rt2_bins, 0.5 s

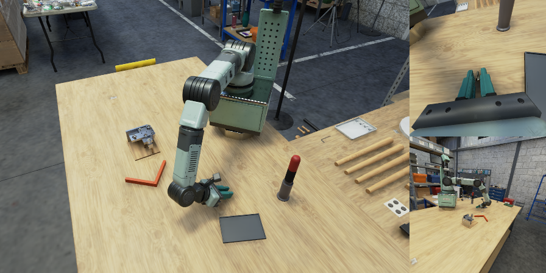R 422 59 20, -63 55 -55, 66 75 0, 17. Camera 1030 166 841, -71 -24 -66, -32 95 1

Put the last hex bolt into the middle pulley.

0 128 128 131 128 128 128 255
